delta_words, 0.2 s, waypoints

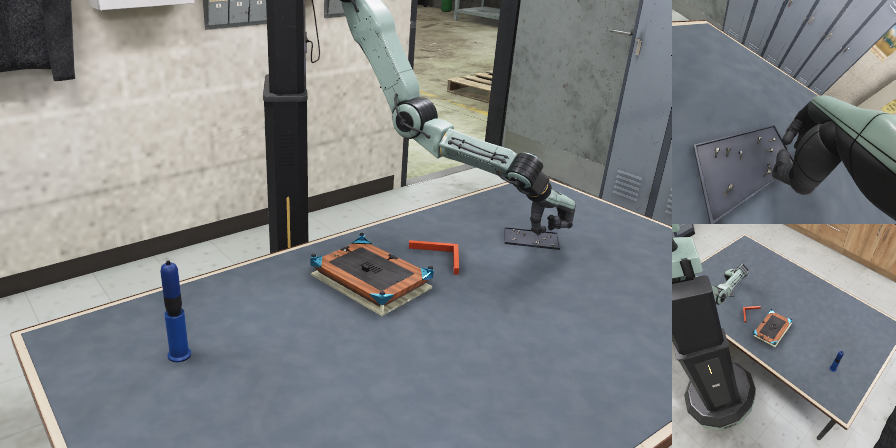R 592 801 1583, 6 100 8, 90 -9 42, 2, tips 22 41 129, 24 72 131, 8 52 89, -14 49 80. Base. Camera 836, 0 44 90, 100 -1 0

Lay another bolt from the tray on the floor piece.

R down 1 tipaway 0 close 1t500501500i500500500m500500500r500500499 B500500500
